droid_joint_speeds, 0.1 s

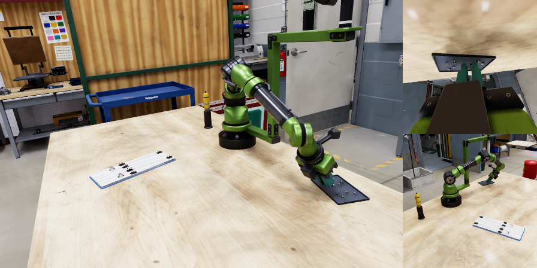R joints -56 58 36 75 -17 75 50, -1 496 35, -57 -7 -82, 11 -99 0, 13. Camera 621 1013 473, -38 -86 -33, -90 43 -8

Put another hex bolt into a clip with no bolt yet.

[0.09, 0.09, 0.08, -0.02, 0.07, 0.06, -0.12, 0.86]
